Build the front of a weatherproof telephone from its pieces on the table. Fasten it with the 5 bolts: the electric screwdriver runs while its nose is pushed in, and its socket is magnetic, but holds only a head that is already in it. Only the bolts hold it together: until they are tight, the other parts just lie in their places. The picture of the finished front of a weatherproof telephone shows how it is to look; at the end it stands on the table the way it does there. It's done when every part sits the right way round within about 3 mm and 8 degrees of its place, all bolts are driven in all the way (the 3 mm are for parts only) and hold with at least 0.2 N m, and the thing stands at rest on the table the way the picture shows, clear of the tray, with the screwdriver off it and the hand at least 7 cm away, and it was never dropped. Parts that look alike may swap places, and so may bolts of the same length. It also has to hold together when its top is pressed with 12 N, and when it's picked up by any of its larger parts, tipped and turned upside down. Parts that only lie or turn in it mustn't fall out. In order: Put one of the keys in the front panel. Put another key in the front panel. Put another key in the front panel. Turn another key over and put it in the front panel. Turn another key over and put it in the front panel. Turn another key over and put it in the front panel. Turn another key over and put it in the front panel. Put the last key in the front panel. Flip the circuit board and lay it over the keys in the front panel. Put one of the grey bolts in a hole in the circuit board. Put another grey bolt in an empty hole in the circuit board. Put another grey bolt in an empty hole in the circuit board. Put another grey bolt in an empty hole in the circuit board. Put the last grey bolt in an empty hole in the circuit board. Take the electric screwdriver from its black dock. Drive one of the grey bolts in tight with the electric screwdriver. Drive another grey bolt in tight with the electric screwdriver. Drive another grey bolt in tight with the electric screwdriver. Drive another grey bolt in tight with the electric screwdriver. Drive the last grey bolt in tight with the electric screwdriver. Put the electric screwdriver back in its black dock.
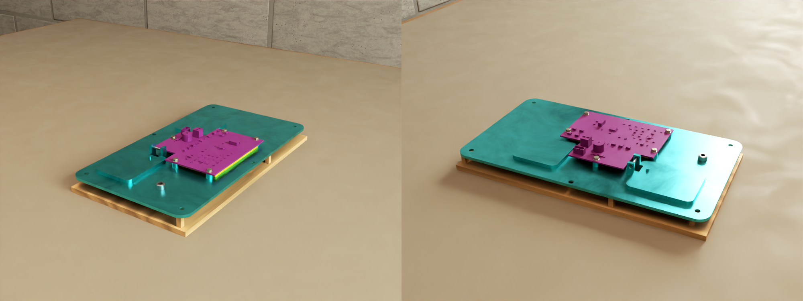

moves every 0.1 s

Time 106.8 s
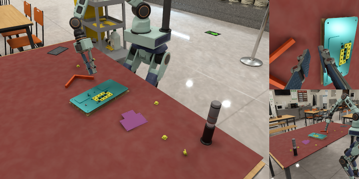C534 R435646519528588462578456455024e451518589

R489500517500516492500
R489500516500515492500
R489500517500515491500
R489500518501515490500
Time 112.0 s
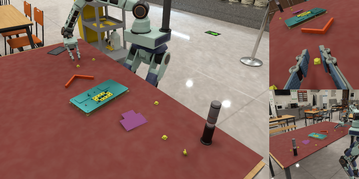C534 R395652577539537416409500458029e424558627

R501506500500502500500
R501506499
R501506499500501500500
R501505499500502500500
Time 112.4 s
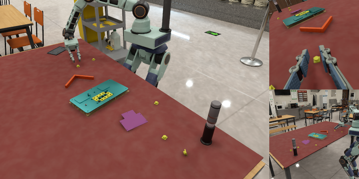C534 R395655576537537415408500460029e424560627

R501506499500502500500
R501506499500502500500
R500506499
R500505499500501500500
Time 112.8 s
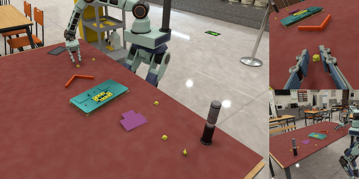C534 R396657576535537414407500463028e424561628

R501505499501502500500
R501505499
R501505500
R500505500
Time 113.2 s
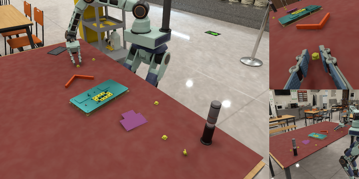C534 R396660576533538414407501464029e423561628

R500505500500501500500
R501505499
R501505499
R500505500
